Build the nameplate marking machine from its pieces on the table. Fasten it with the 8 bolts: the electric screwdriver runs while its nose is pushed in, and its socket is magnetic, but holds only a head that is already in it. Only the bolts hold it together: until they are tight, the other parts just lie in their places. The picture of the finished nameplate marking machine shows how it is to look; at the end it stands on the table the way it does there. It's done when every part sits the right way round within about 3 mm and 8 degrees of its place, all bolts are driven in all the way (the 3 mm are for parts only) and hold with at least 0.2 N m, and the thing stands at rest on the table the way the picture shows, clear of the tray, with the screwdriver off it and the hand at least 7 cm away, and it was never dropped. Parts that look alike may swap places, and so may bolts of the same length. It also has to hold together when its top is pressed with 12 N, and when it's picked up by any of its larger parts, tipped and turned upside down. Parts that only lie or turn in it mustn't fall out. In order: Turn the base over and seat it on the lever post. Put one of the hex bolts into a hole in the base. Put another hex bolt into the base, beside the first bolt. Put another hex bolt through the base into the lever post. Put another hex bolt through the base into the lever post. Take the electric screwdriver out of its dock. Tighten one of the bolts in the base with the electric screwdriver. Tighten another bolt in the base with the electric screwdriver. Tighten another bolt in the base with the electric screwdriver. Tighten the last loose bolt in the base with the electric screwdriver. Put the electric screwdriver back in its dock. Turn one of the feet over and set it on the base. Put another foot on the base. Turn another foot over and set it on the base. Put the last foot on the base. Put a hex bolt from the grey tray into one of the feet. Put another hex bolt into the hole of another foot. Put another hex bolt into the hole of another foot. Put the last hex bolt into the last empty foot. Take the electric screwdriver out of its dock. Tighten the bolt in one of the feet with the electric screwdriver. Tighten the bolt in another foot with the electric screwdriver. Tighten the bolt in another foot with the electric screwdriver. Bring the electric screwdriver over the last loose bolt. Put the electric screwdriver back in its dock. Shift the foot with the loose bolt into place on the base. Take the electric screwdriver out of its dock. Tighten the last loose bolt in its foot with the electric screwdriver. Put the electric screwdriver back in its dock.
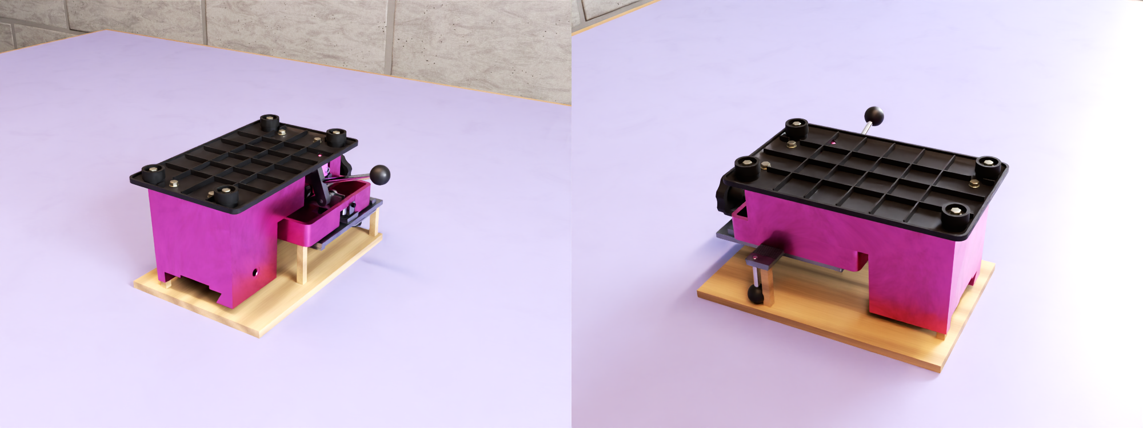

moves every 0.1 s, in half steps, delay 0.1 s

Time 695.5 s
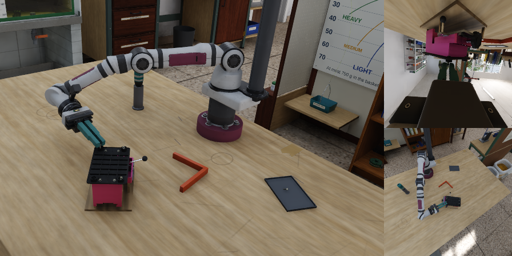C529 R446645477567521429573501568006

R500502500
R500502498
hold
hold
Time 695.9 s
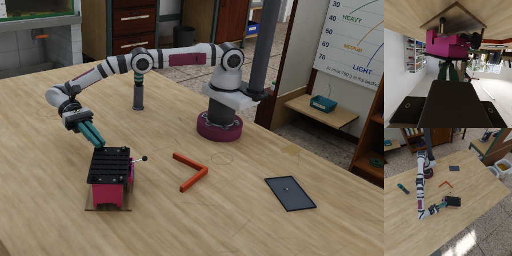C529 R446645477567521429573501568006

hold
hold
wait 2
R500500502
hold
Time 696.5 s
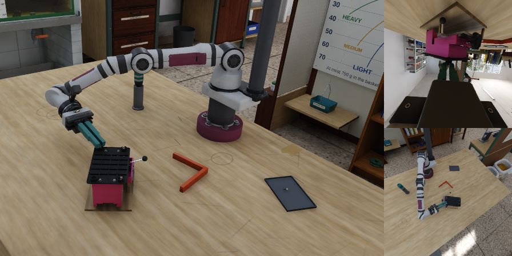C529 R446645477567521429573501568006

R498500502
R498500502500500500514
R500500502500500500504
R500500500
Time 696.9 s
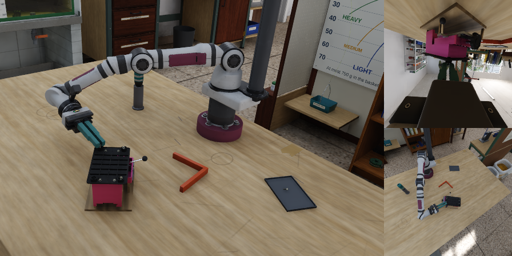C529 R446645477567521429573501568011

hold
hold
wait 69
R500496500
R500486500
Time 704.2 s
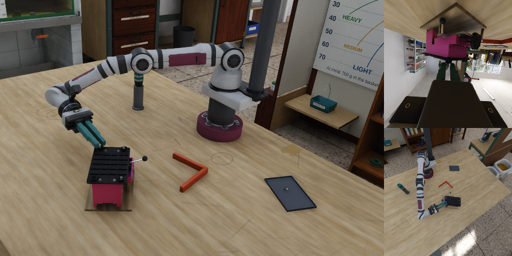C529 R446645477567521429573501568010

R506476500
R524472498504498506500
R544472498506494512500
R562480501510490516500
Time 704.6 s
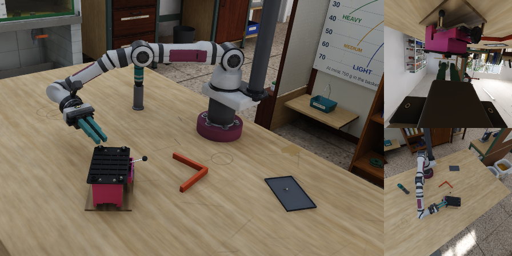C529 R448641477566523429573501568010

R578486503512488520500
R594492503512488524500
R606496503514486526514
R610502503516484526500
